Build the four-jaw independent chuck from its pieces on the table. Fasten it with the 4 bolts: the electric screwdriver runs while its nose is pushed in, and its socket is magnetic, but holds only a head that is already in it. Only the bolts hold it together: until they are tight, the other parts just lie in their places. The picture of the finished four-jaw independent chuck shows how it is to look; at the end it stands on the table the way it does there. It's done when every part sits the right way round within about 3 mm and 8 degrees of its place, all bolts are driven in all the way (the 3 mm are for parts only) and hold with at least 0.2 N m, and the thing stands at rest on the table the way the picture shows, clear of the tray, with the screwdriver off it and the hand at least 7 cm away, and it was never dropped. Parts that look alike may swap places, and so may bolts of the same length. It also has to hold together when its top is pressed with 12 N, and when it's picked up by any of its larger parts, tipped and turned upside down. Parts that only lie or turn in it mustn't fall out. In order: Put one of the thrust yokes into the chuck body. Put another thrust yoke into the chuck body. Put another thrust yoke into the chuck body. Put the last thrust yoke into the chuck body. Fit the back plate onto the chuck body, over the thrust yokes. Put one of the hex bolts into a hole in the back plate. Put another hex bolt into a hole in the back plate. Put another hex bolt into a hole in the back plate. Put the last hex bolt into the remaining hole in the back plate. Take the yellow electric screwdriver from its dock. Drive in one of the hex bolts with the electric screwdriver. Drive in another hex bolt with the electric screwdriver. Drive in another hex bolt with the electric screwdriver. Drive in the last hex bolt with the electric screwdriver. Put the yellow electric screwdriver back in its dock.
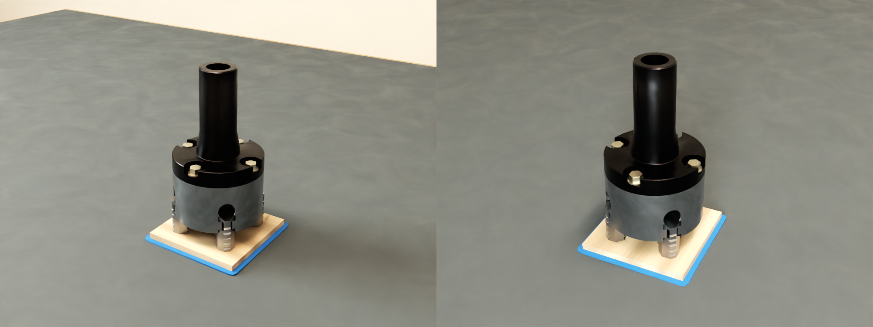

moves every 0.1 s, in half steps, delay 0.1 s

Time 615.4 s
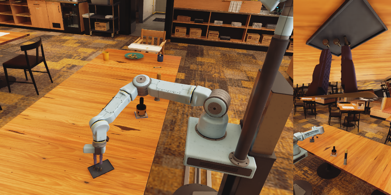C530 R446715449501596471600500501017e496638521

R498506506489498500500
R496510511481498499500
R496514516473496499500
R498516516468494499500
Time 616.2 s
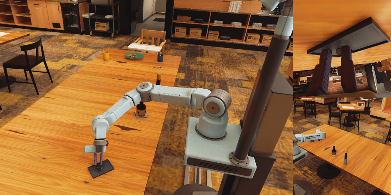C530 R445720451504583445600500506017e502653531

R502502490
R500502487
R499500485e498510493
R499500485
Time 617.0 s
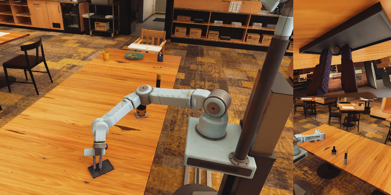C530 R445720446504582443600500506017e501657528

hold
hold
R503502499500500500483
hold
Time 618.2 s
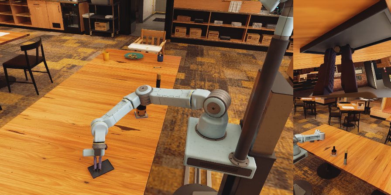C530 R445720446504582443600500506010e501657528

hold
hold
hold
hold
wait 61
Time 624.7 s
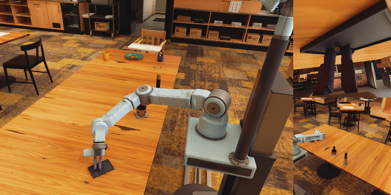C530 R445720446504582443600500506010e501657528

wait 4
R500496500
R503488499504500501500
R504476506510500502500
R505468515515500501500
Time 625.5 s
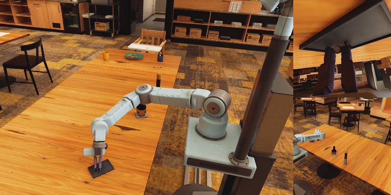C530 R445719446503583445600500506010e501655528

R512462530518498502500
R523462549523498502500
R531470567525498501500e517434534
R540478581525498501500
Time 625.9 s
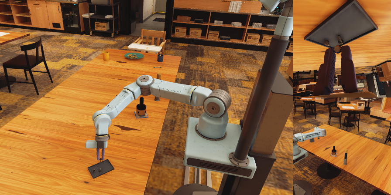C530 R449711454502591458600501507010e501642531

R544484589525498501500
R542486594527496501500e532438541
R544488595529496502500
R545490593526498503500
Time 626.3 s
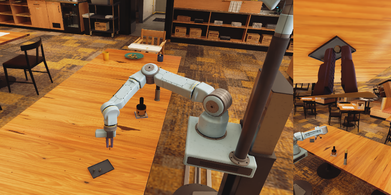C530 R458707474501597477600501509010e507628541

R546490594526498503500e541444532
R546486594527498501500
R547486592527498501500e540442523
R545482591526496503500
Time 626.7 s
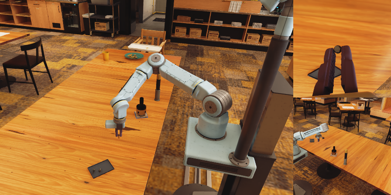C530 R468704495499600497599501511011e516615548

R544486595526498503500e540448519
R544488595526498503500
R544488595528498504500e542454513
R544486595528498504500
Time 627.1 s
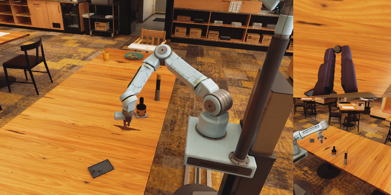C530 R478701516496598517599502513010e525603552

R544486595526498503500
R545484593526498503500e539460510
R545486593528498504500
R543488592526498503500e535472509
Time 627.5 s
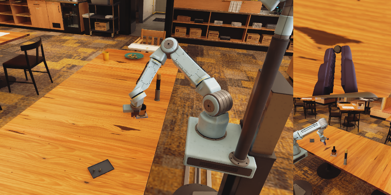C530 R487698537492593537599502515010e534594555

R541490590526498503500
R538492587526498505500
R532498580526496505500e520494509
R528506570524498505500
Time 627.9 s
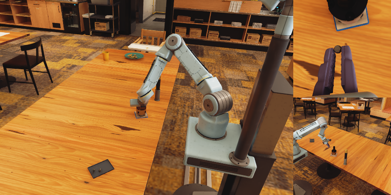C530 R496696557488583554599503517010e541588556

R516514550522498504500
R505516532518498502500
R500516517514498503500
R498512510508500501500
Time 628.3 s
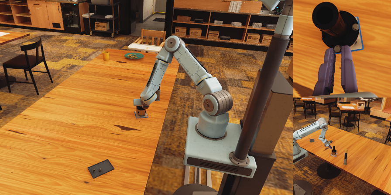C530 R499699567485574566598503519010e541591558

R499506504504500501500
R499502502502500501500
hold
hold
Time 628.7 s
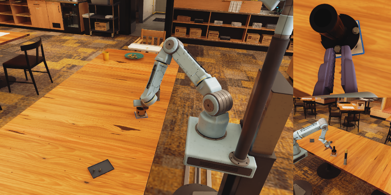C530 R499700568485572568598503519010e539593558

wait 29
R500502500
R500506500
R500510500e502512507
R500510500
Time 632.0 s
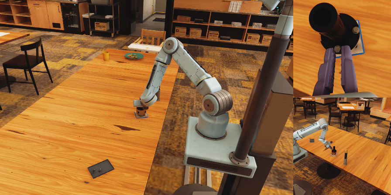C530 R499700567485572568598503519010e539593558

R502508501
R501506498
R501506498
R500504500
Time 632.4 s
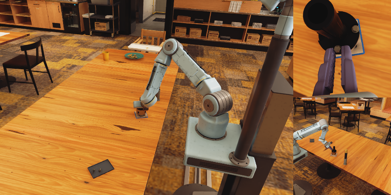C530 R499702567485572568598503519010e538595559

R500504500
R500504500
R500506500
R502508501
